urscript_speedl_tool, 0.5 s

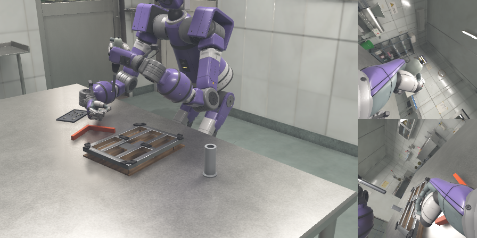R -292 539 1515, 91 3 -42, -42 11 -90, 0, tips 17 39 106, 19 51 108, 6 43 71, -10 41 62. L -253 256 1518, -36 -29 89, 91 12 40, 0, tips 35 -64 103, 20 -38 67, 5 -37 67, -9 -34 62. Base. Camera 636, 0 35 94, 100 1 0

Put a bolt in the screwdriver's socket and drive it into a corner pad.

speedl(in_tool([-0.001, -0.001, -0.001, -0.01, 0.01, 0.09]), a=5) # right
rq_move(253) # right
set_thumb([0.000, 0.000, 0.000]) # right
set_index([0.000, 0.000, 0.000]) # right
set_middle([0.000, 0.000, 0.000]) # right
set_ring([0.000, 0.000, 0.000]) # right
speedl(in_tool([-0.087, -0.010, 0.008, 0.05, 0.00, 0.00]), a=5) # left
rq_move(255) # left
set_thumb([0.000, 0.000, 0.000]) # left
set_index([0.000, 0.000, 0.000]) # left
set_middle([0.000, 0.000, 0.000]) # left
set_ring([0.000, 0.000, 0.000]) # left
set_base([0.000, 0.000, 0.000])
